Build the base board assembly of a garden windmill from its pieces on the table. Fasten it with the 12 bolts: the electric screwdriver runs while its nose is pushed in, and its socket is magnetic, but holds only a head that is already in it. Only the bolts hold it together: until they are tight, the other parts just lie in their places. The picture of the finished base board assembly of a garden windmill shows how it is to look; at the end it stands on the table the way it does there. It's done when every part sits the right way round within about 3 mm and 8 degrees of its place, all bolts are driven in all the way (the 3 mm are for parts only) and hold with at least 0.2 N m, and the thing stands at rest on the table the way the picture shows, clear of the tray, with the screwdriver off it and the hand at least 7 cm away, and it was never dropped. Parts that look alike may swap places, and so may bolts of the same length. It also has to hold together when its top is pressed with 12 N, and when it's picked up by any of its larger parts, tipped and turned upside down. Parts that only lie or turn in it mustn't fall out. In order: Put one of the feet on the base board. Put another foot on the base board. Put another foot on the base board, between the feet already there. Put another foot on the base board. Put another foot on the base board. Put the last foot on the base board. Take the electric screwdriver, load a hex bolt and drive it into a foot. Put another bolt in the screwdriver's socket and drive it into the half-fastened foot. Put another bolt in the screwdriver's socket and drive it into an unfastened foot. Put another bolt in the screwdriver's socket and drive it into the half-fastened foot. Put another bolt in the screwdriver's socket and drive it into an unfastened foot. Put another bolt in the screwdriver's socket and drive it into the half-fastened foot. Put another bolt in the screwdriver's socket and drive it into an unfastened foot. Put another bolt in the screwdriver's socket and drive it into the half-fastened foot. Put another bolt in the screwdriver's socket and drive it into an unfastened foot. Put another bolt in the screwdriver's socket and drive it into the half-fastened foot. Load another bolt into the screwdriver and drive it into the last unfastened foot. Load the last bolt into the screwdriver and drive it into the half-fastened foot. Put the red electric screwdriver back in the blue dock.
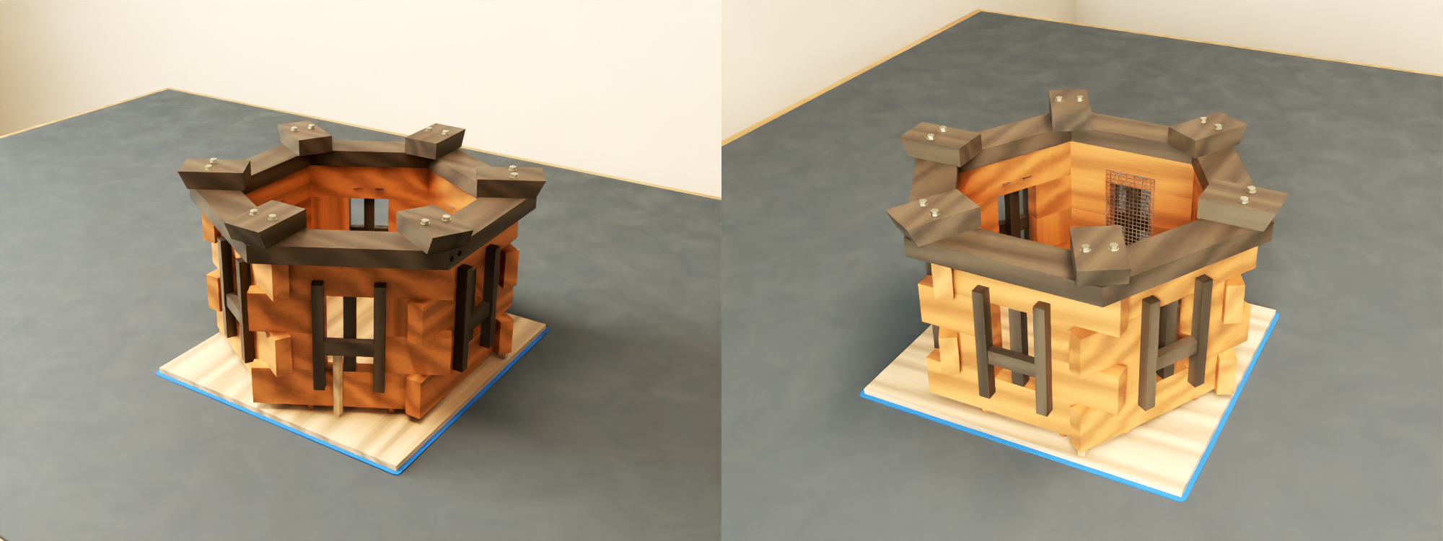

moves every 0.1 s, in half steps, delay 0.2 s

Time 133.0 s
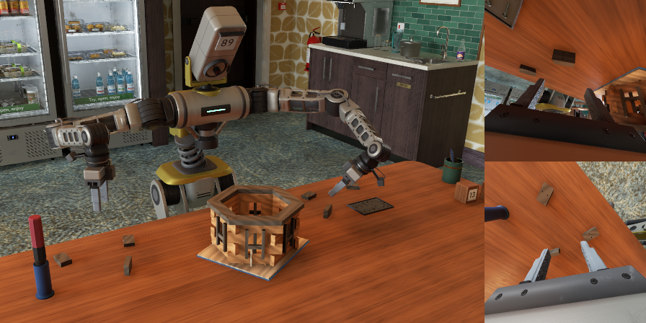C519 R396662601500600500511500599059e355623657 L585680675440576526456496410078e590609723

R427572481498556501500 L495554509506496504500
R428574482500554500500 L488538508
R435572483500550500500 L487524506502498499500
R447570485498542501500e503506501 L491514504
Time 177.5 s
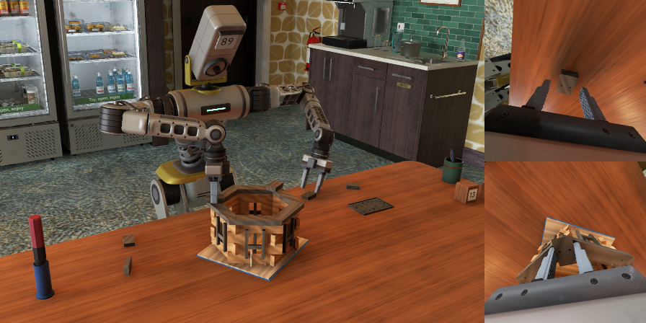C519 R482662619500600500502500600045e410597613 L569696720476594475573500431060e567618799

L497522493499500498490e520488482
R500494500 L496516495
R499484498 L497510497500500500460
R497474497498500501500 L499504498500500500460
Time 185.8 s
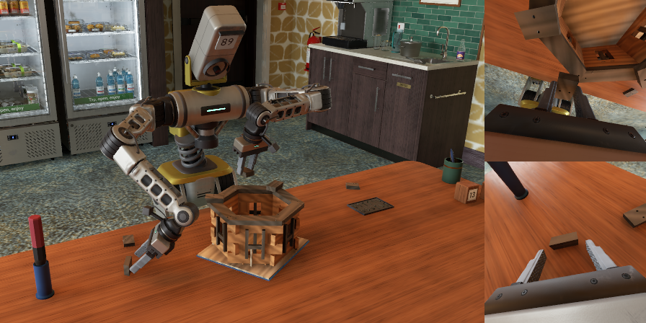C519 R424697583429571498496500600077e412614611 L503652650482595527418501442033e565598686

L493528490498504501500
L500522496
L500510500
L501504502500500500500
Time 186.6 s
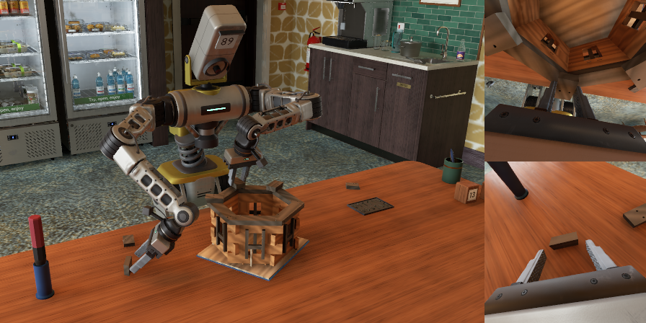C519 R424697583429571498496500600077e412615611 L498659645484594530412500452033e558602680

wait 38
L498504501
L497508503
L497508503
L499506503
L500506500
L500506500
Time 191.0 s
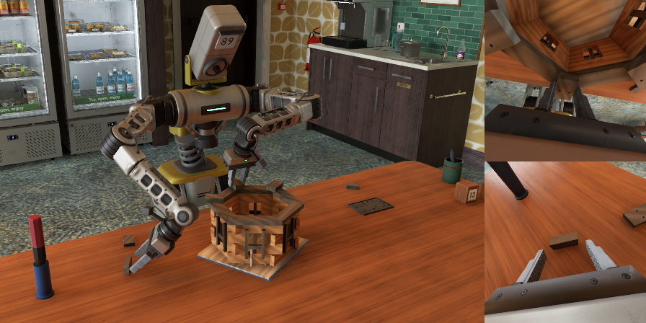C519 R424697583429571498496500600077e412615611 L498660646484594530412500452033e558603680

L500504500
L500504500
hold
hold
hold
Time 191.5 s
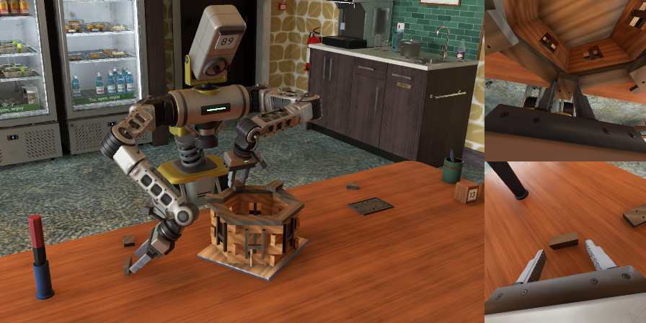C519 R424697583429571498496500600077e412615611 L498661646483594530412500452033e558604680

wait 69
R497504499500498500500 L500504500500500500517
R493508499500496500500 L500502500
R486512498500496500496
R481516498500496500500e484512503
R482514499500496500497 L500496500
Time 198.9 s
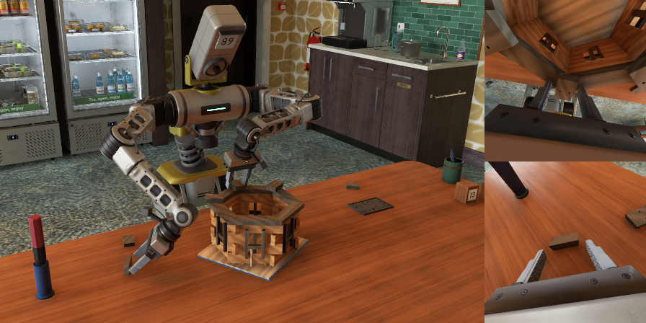C519 R423698583429571496495500600076e412615611 L498661646483594530412500452050e558604680

R487510500 L500488500
R493504499498500501460 L504478498
R496504502500500500460 L508470498e503476505
R500502500500500500490 L520464504499500498504
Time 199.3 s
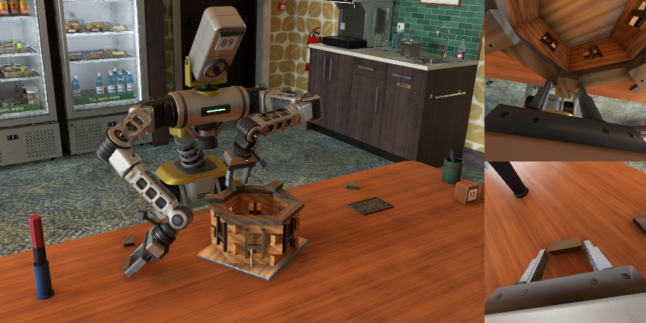C519 R420701583429571495492500600057e409617612 L498659646483594530412500452050e558604680

R500502500500500500490 L535462515497500497500
R500502500500500500490 L556468525494500496500
L574478532494500496500
L586486540491500495500
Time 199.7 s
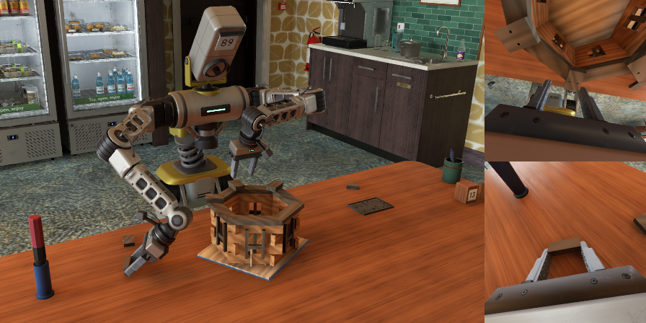C519 R420701583429571495492500600055e409617612 L504651648485595528412500452054e561599683

L591492544491500495500
L591496544493500494505e560494578
L591502544493500494500
L591504544491500495500
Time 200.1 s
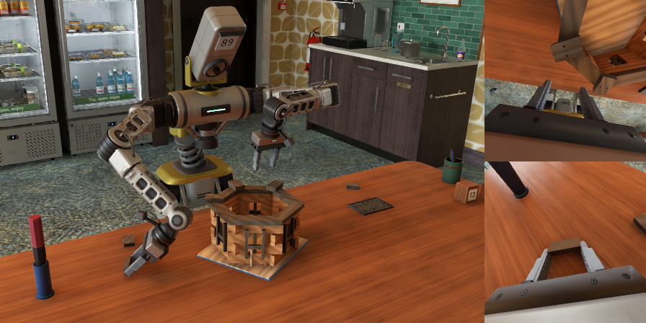C519 R420701583429570495492500600055e409617612 L523649657488597521412499452054e575597697

L593506543490500493500
L593506543492500493500
L591506544493500494500e526508591
L591508544491500495500
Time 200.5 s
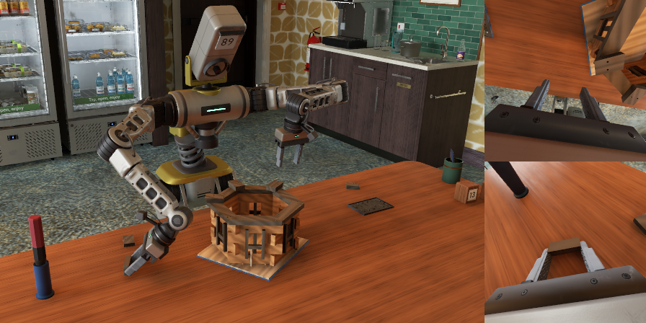C519 R420701583429570495492500600055e409617612 L543650666492599514412499452059e587598716

L592508546490500493500
L592510548492500493500
L593508545493500494500
L587506541493500494500
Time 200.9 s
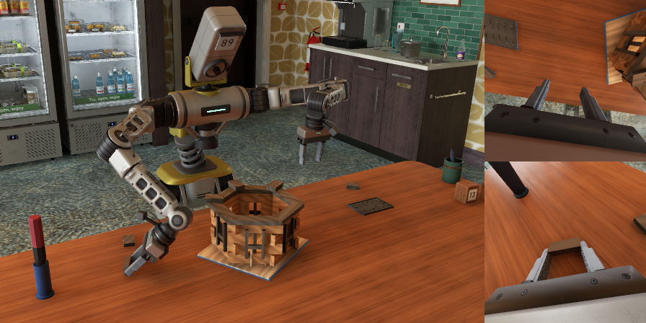C519 R420701583429570495492500600055e409617612 L564651676496600507412499452059e592601737

L577506537493500494500e492510565
L557506529494500496500
L537504518497500497500
L522502510
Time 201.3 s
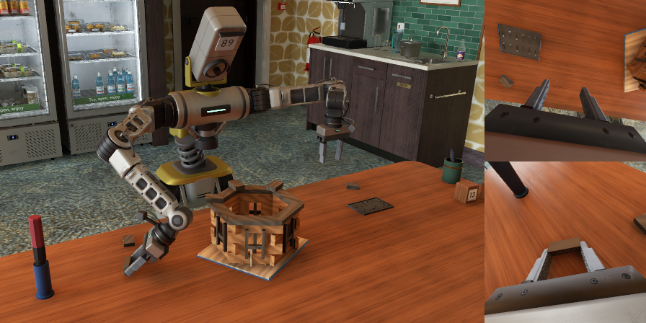C519 R420701583429570495492500600055e409617612 L582653685499600501412500452059e591605755

hold
hold
hold
L500500500
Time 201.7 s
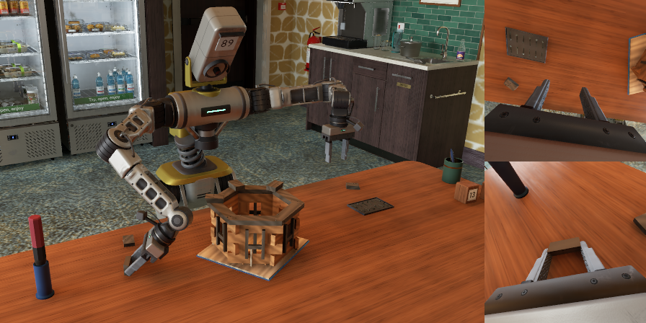C519 R420701583429570495492500600055e409617612 L586653687500600500412500452059e591606759

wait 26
R500496500
R501488502
R504474500499502498500
R511460499497502495500
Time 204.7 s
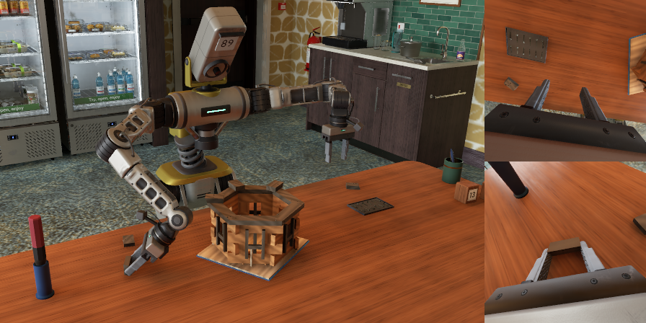C519 R420700583429571495492500600055e408617612 L586653687500600500412500452059e591606759

R525450502492504486500
R537442505487506477500
R553436504483508468500
R565432503482508462500
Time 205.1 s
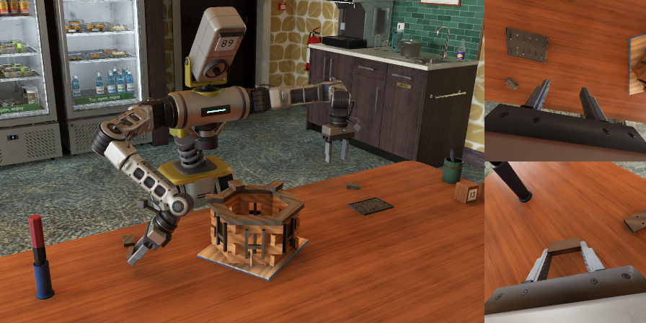C519 R424691583435576493495505600055e405612612 L586653687500600500412500452059e591606759

R573432506481510458500
R574434508483512457500
R576436507484512457500
R578434508486514456500
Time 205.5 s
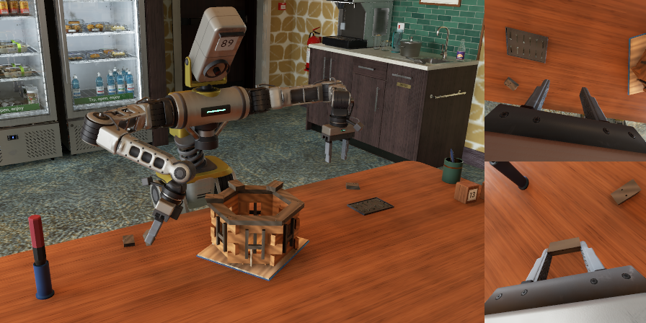C519 R439676584459590484506520598055e397605615 L586653687500600500412500452059e591606759

R581434509488514455500e486480508
R583436508490512454500
R586442509492512453500
R590446509494514452500
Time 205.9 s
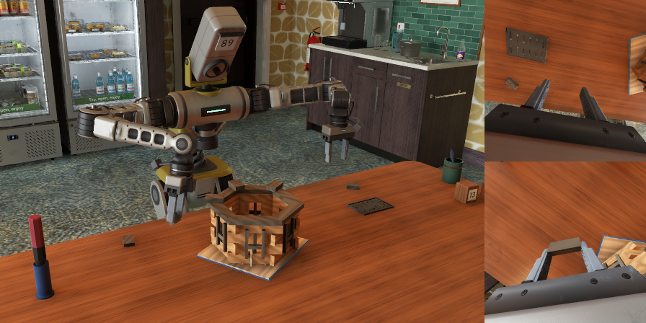C519 R456661586490597477523525594055e393601617 L586653687500600500412500452059e591606759

R595454509495514452500
R596466509498512453500
R593486510501510453500e512504492
R586502511502510455500
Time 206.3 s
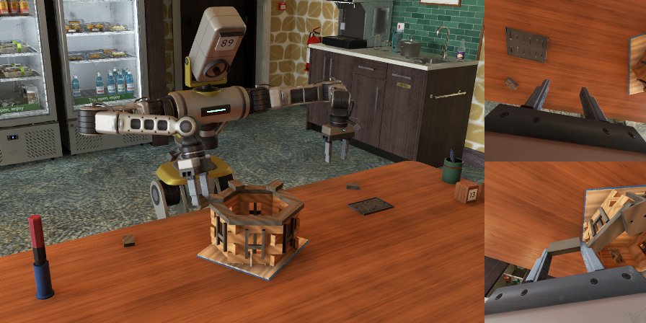C519 R477650588522593472541518589055e393600617 L586653687500600500412500452059e591606759

R570520510501508464500
R551534505501506473500
R530536504499504483500
R512532503
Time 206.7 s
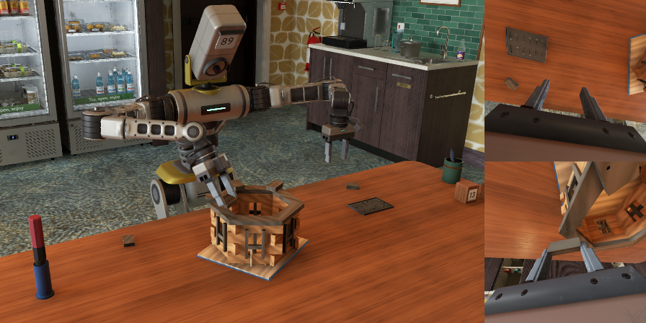C519 R494651590546583470550503586055e397602615 L586653687500600500412500452059e591605759

R504524500501500497500
R502514499
hold
hold
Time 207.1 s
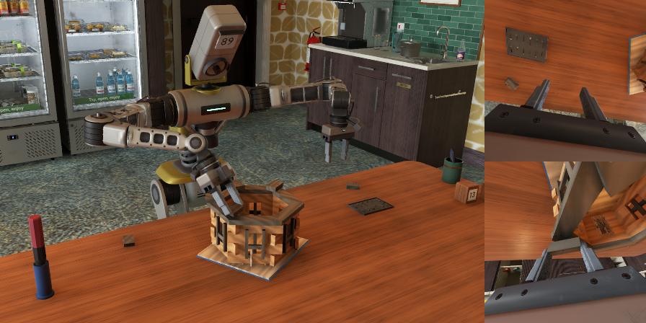C519 R497657590551581470552500586055e398606615 L586653687500600500412500452059e591605759

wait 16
R500502500
R500504500
R500506500
R500506500
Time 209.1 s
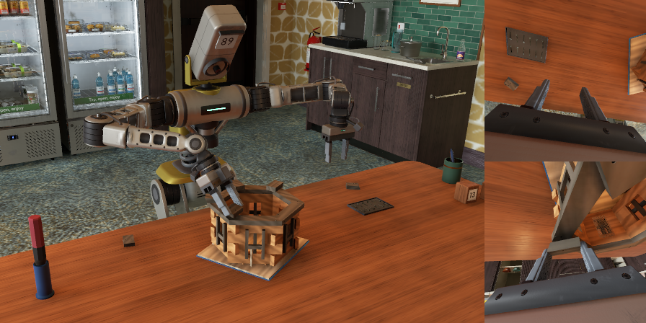C519 R497658590551581470552500586055e398606615 L586653687500600500412500452059e591605759

R500506500
R500506500
R500506500
R500504500
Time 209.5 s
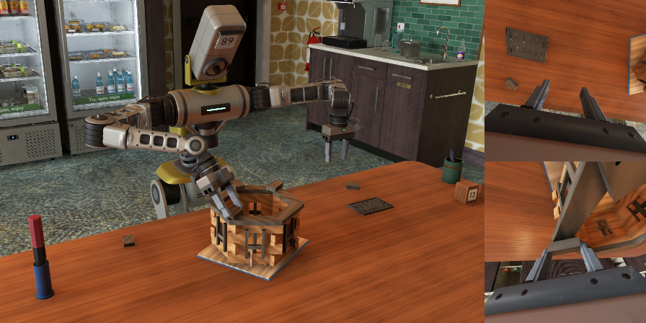C519 R497659590551581470552500586055e398607615 L586653687500600500412500452059e591605759

R500506500
hold
hold
hold
hold
